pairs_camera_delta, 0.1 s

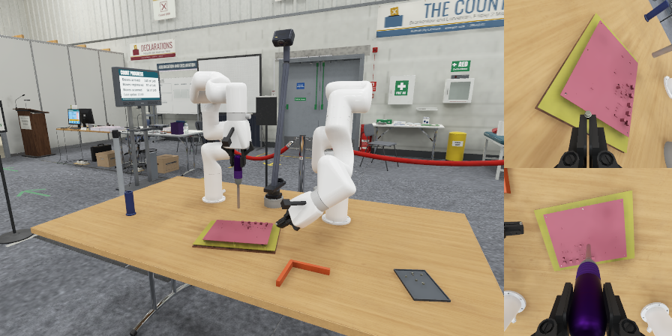R -53 -30 1142, 1 97 22, -93 -7 35, 31. L 114 196 1086, -72 54 44, -19 -76 62, 2. Camera 547, -1 -97 -23

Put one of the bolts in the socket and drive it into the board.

R: position x=+0 y=-1 z=+0 grip=-31 | L: position x=-39 y=+1 z=+28 rotation rx=-12.1 ry=+9.7 rz=+13.9 grip=-2
